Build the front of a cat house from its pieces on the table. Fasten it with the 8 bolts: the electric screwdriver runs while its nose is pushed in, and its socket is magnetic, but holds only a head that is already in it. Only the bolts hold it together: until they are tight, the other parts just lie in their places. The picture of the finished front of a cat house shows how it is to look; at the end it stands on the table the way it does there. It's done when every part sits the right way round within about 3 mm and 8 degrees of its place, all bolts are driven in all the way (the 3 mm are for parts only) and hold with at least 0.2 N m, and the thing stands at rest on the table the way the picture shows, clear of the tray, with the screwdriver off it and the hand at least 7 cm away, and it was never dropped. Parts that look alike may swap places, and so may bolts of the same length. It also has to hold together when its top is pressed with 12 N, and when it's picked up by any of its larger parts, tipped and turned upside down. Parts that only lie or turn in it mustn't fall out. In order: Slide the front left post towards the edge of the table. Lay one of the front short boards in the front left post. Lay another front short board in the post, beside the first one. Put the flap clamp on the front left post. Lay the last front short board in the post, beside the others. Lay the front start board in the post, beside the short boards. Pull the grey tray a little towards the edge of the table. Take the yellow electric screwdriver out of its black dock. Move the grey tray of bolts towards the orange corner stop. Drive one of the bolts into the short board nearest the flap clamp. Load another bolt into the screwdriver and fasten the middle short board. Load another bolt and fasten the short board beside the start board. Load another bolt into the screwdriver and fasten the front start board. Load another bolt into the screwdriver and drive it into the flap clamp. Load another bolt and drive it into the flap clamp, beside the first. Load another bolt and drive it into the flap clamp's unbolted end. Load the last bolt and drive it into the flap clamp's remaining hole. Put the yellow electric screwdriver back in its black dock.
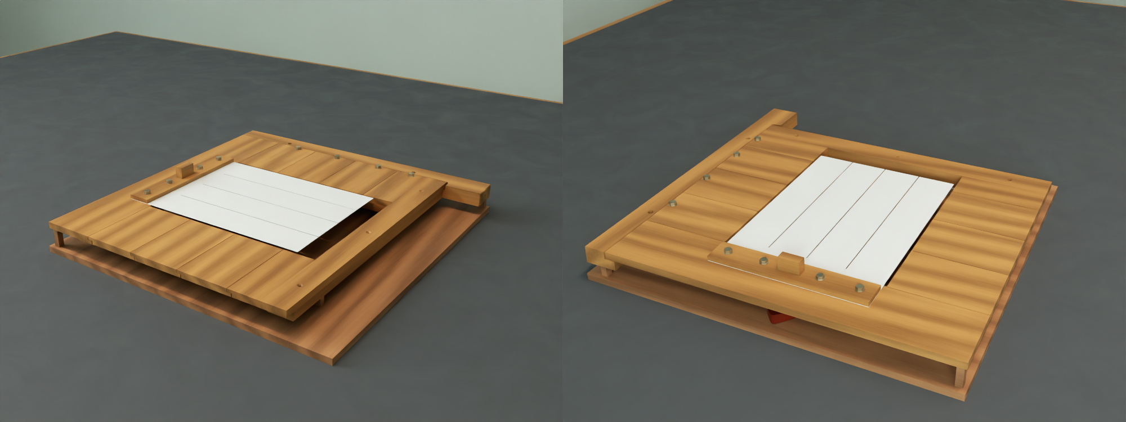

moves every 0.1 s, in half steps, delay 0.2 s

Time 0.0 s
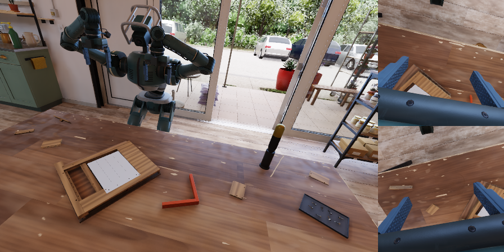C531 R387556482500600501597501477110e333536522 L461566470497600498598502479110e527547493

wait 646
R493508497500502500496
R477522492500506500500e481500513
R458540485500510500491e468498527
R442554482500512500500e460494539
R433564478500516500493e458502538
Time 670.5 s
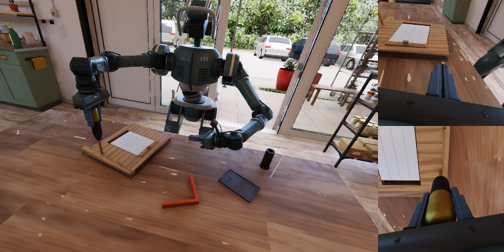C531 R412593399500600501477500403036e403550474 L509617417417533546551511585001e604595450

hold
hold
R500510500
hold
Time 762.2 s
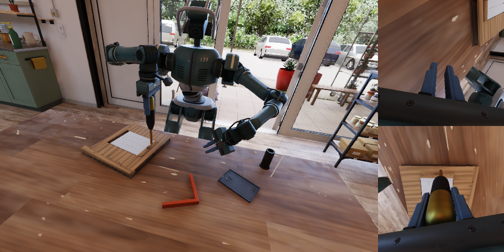C531 R463581405501600500476500403036e417539464 L532624403449579534453442566014e609572441

R478532490 L553518454506422441500
R494524495 L553522452500420447500
R499512497500498500500 L556528451496418452500
L555532453491420458500
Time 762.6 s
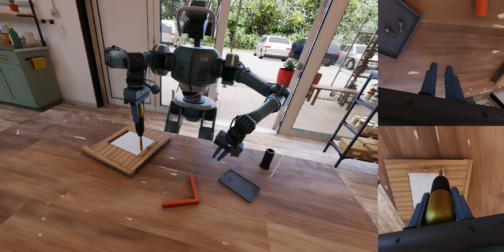C531 R455587401501600500477500403036e414542465 L543626394474595519407470523014e608564439

L552534456490424464500
L540528466490440475500e488494492
L528520478492460483500
L514510489495480491500
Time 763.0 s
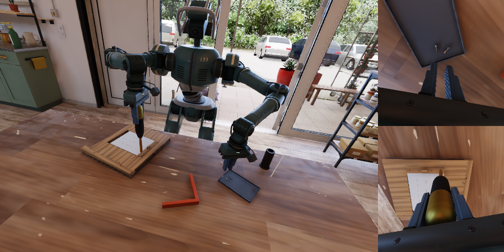C531 R455588401501600500477500403036e414543465 L554632386495600505405497470014e606562437

hold
L500500500
hold
hold
hold
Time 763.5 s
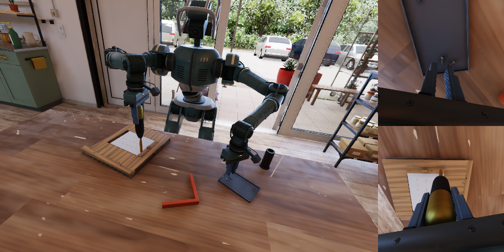C531 R455588401501600500477500403036e414543465 L556634384500600502409501458014e604561436

hold
L502500501
hold
hold
hold
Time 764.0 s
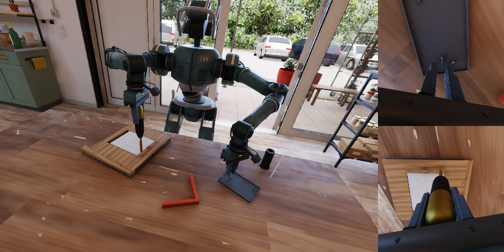C531 R455588401501600500477500403036e414543465 L556634384500600502409501458014e604561436

hold
hold
hold
hold
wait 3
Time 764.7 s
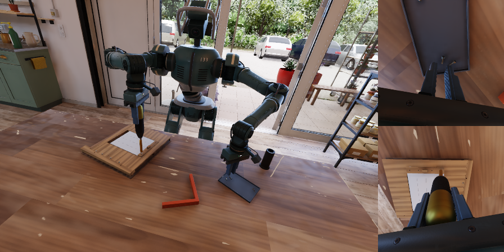C531 R455588401501600500477500403036e414543465 L556634384500600502409501458014e604561436

hold
hold
hold
hold
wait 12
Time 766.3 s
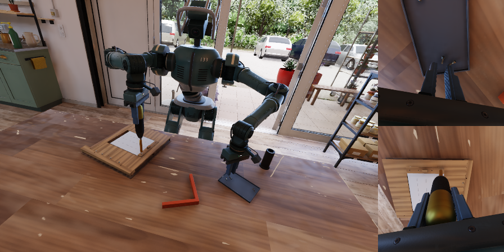C531 R455588401501600500477500403036e414543465 L556634384500600502409501458014e604561436

hold
hold
hold
hold
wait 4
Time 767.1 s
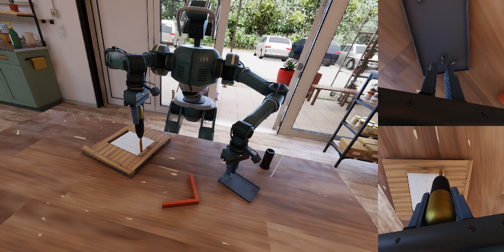C531 R455588401501600500477500403036e414543465 L556634384500600502409501458014e604561436

hold
hold
hold
hold
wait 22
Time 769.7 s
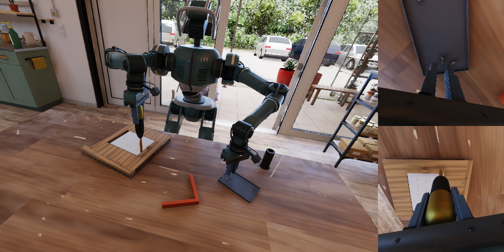C531 R455588401501600500477500403036e414543465 L556634384500600502409501458014e604561436

hold
hold
hold
hold
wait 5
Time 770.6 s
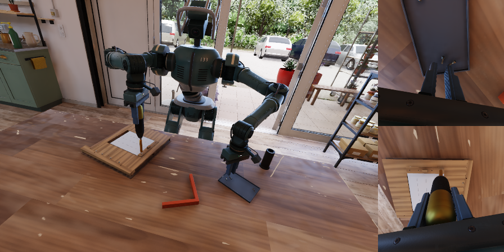C531 R455588401501600500477500403036e414543465 L556634384500600502409501458014e604561436

hold
hold
hold
hold
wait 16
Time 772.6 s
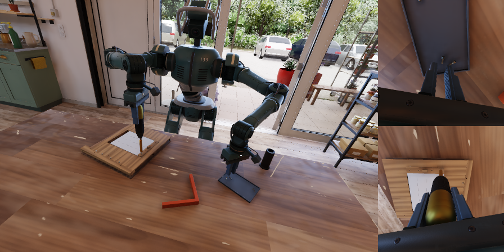C531 R455588401501600500477500403036e414543465 L556634384500600502409501458014e604561436

hold
hold
hold
hold
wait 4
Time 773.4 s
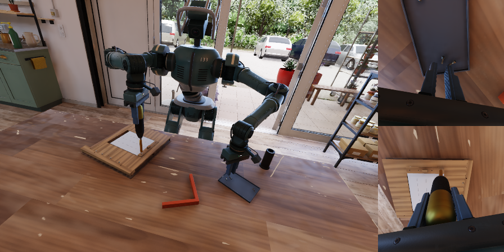C531 R455588401501600500477500403036e414543465 L556634384500600502409501458014e604561436

hold
hold
hold
hold
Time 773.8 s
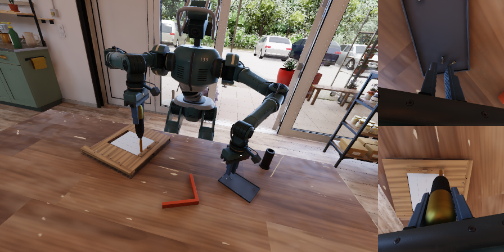C531 R455588401501600500477500403036e414543465 L556634384500600502409501458014e604561436

hold
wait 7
L500500500500500500492
R499498502 L498506499500496500500
R496498503 L498516499500490500500
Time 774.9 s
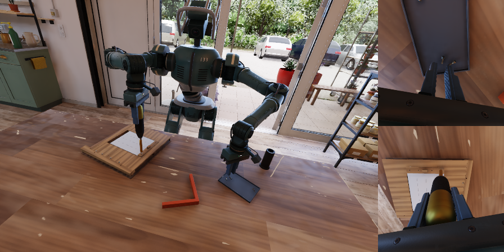C531 R455588401501600500477500403036e414543465 L556634384500600502409501458014e604561436

R495500502 L498520499500490500500
R497502501 L499516497500494500500
R500502500 L502510496
R500502500 L503504495
